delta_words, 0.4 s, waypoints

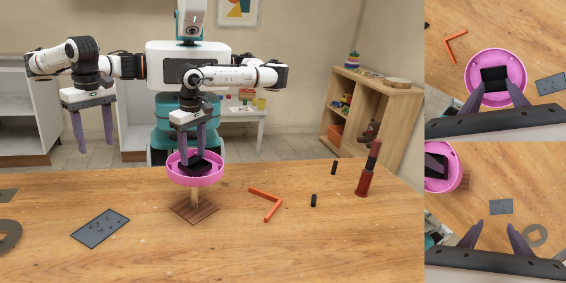R -311 387 746, 0 100 0, -70 0 -72, 68. L -41 456 818, 5 100 5, -70 7 -71, 60. Base. Camera 655, 2 44 90, 100 -4 0

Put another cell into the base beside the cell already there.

R right 0 L left 2 down 1 near 2 tipnear 1 tipleft 2 close 10 B500500500
